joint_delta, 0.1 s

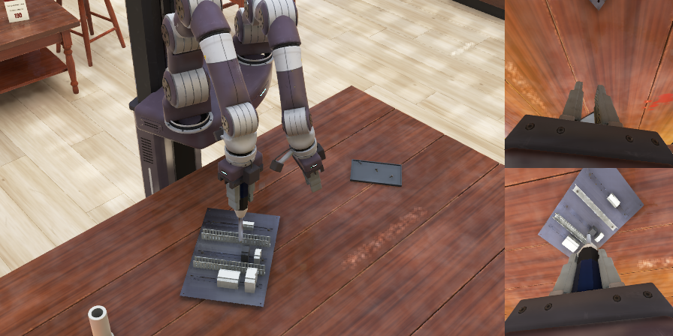R joints 38 5 26 103 0 46 -19, 333 -401 217, 0 0 -100, 32 95 0, 33. L joints -50 46 16 75 -21 47 114, 408 -135 94, 18 20 -96, -75 66 0, 23. Torso joints 668. Base. Camera 860 -1362 1218, -35 68 -64, 89 46 1

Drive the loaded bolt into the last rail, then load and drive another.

R504498500501500501496468 L502500500501501500492500 B500500500
